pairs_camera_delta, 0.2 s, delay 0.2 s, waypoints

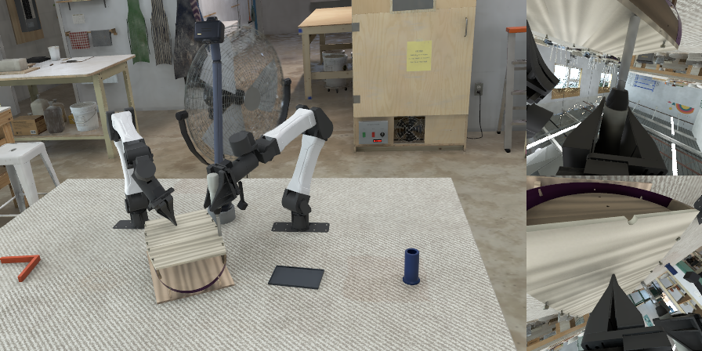R -280 149 1634, 60 80 -2, 75 -55 37, 0. L -154 91 1506, -68 55 -49, 68 23 -70, 29. Camera 852, -8 -92 -37

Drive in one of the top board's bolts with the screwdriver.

R: position x=+0 y=+0 z=+0 rotation rx=+0.0 ry=+0.0 rz=-0.1 | L: position x=+0 y=-1 z=+0 rotation rx=-0.3 ry=+0.0 rz=-0.3 grip=-10
